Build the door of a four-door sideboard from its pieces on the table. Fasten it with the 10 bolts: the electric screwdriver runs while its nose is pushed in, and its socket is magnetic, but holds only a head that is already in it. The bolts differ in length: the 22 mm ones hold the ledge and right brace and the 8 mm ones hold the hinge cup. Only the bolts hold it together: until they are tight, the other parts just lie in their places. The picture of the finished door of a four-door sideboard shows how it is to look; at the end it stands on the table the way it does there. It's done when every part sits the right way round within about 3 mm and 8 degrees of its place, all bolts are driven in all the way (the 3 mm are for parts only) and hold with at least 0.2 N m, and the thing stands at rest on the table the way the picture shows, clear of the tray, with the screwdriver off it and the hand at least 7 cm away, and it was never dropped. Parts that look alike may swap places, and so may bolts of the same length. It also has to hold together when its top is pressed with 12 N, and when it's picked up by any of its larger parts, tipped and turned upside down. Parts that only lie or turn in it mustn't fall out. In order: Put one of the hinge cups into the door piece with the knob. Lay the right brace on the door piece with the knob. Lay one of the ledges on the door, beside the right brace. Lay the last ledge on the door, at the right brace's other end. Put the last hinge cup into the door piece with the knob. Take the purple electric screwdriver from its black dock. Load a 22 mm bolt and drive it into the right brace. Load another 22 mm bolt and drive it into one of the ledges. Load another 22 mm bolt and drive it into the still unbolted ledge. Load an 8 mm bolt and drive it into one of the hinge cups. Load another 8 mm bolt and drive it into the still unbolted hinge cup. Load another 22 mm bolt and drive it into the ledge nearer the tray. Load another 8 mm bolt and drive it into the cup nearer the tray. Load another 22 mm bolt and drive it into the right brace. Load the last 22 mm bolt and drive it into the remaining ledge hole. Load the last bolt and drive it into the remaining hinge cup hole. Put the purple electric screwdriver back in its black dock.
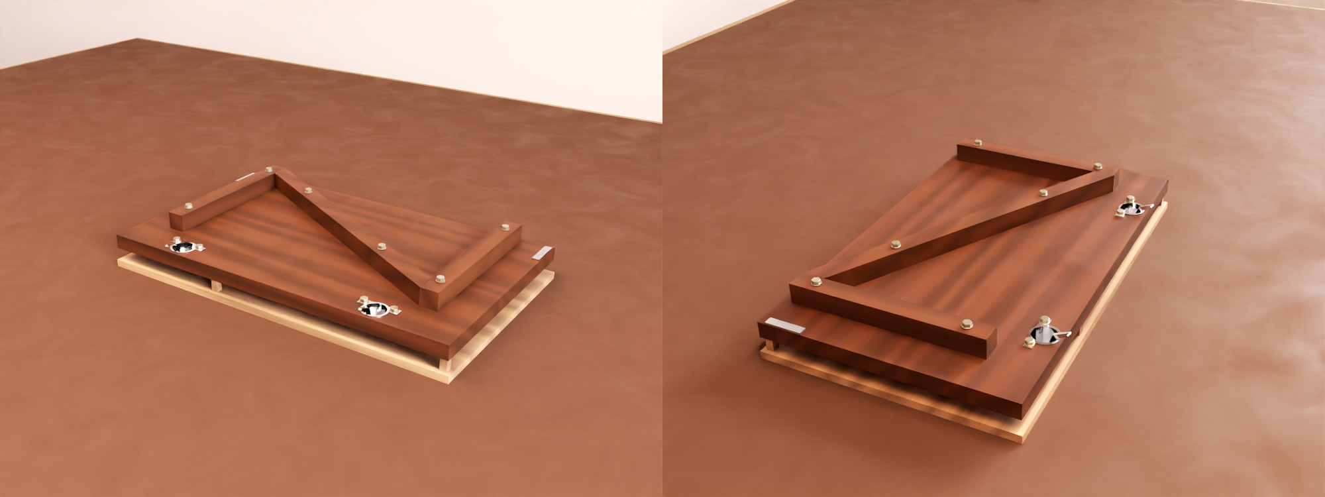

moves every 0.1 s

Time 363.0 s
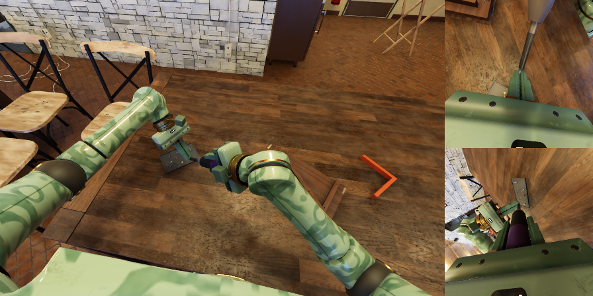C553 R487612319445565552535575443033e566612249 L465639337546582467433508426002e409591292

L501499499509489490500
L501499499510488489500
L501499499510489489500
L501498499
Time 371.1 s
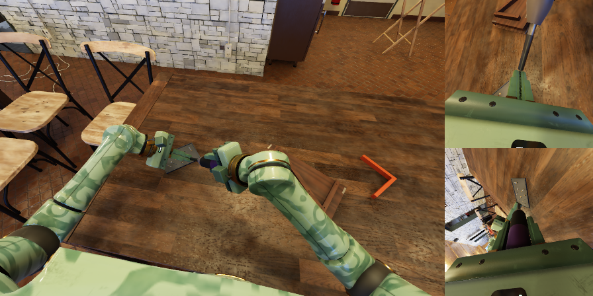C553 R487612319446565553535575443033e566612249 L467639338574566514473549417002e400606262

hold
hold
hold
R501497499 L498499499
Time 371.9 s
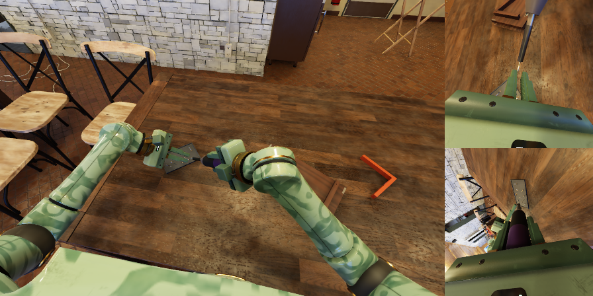C553 R490609319447568551537573442033e567611251 L464638338572568514471547417009e398604263

R528481508493500493500 L491517514496501521500
R534480513492500491500e509481529 L492527520494500528500
R538482517491501490500 L493532522494500532500
R541486518490501490500 L493532522494500533500
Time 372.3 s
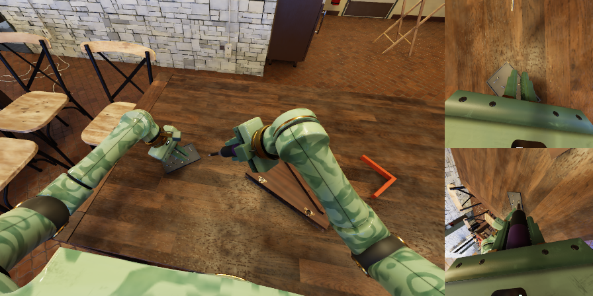C553 R503602324457580542545560434033e572603262 L460649345541591507456526414009e404600277

R544490518489500489500 L494528522494500531500
R546493518489500489500 L495522519495500527500
R546495518490500489500e522470520 L497515513497500519500
R546497517490500489500 L498508506499500511500
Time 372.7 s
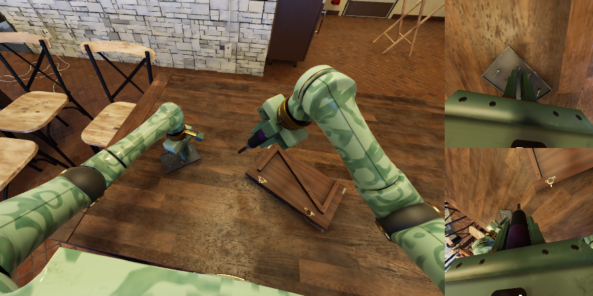C553 R522600332471591528554540426033e582590272 L456658353504600499450501413009e419595291

R546498517489501488500
R546502517489501488500 L500500500
R545508518490500489500e506481510
R542513517490500490500
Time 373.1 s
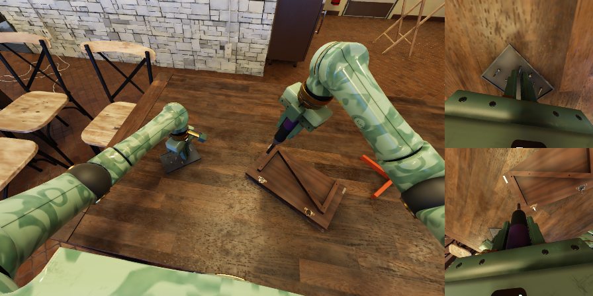C553 R542602340487598512559517421033e588579278 L456659354500600499450499413009e421595292

R538514514491500490500
R531512511493500491500
R521508508495500494500e500489506
R512504505498500496500
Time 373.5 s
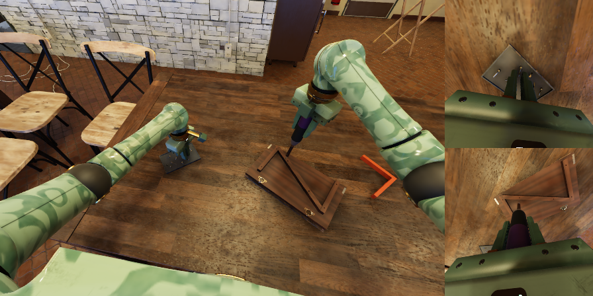C553 R555608346499600499560500420033e587574281 L456659354500600499450499413009e421595292

hold
R500499500500500500500
hold
hold
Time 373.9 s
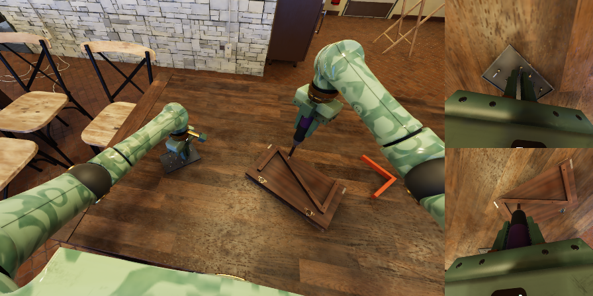C553 R557609346501600499560499420033e587574282 L456659354500600499450499413009e421595292

hold
hold
hold
hold
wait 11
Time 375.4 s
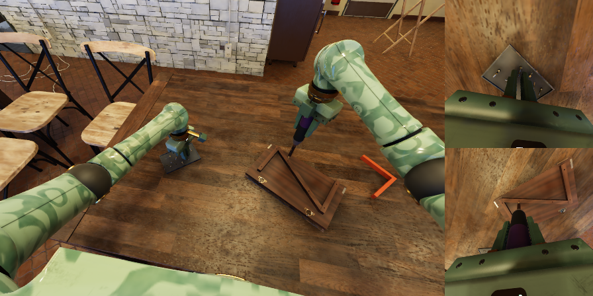C553 R557609346500600499560499420033e587574282 L456659354500600499450499413009e421595292

hold
hold
hold
hold
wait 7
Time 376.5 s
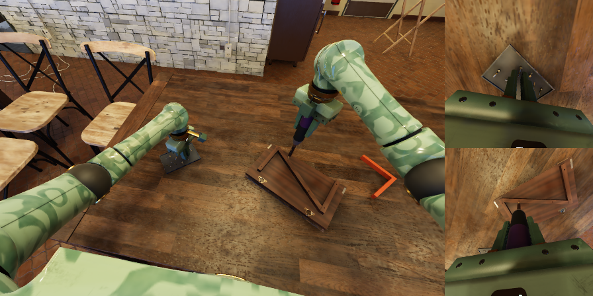C553 R557609346500600499560499420033e587574282 L456659354500600499450499413009e421595292

hold
hold
hold
hold
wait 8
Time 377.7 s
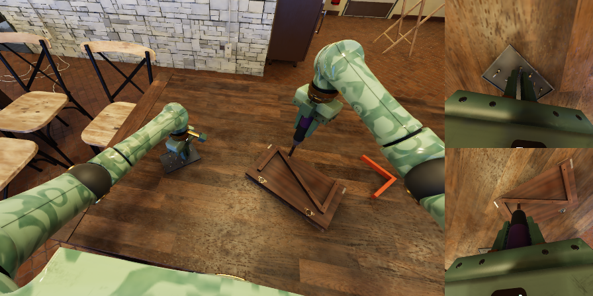C553 R557609346500600499560499420033e587574282 L456659354500600499450499413009e421595292

hold
hold
hold
hold
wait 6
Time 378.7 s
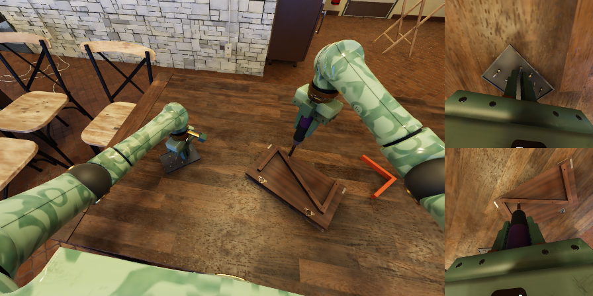C553 R557609346500600499560499420033e587574282 L456659354500600499450499413009e421595292

hold
hold
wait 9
R501500500
R502502500
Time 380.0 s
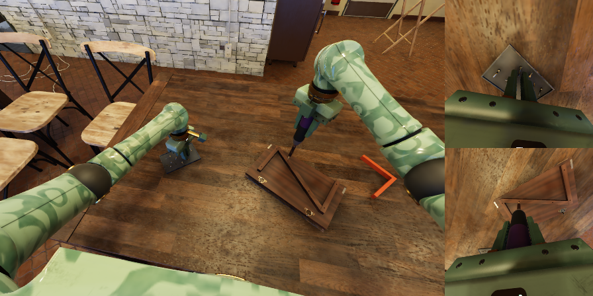C553 R557609347500600499560499420033e587574282 L456659354500600499450499413009e421595292

R503503500
R503503499
R502502499
R500501500
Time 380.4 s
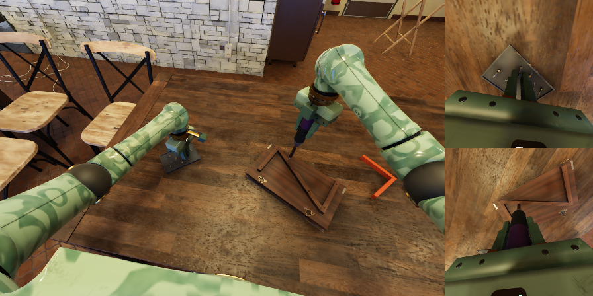C553 R558611347500600499560499420033e587575281 L456659354500600499450499413009e421595292

R500499500
hold
hold
hold
hold
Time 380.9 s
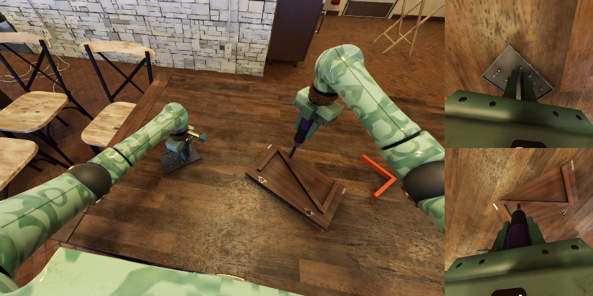C553 R558611347500600499560499420033e587575281 L456659354500600499450499413009e421595292

R499500499
R499502499
R499502499
R499501499
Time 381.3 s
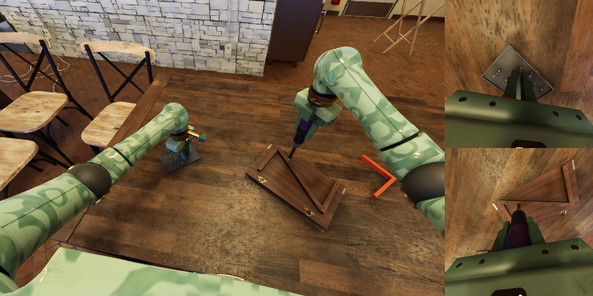C553 R558612347501600499560499420033e587576281 L456659354500600499450499413009e421595292

hold
hold
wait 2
R500499500
R500501500
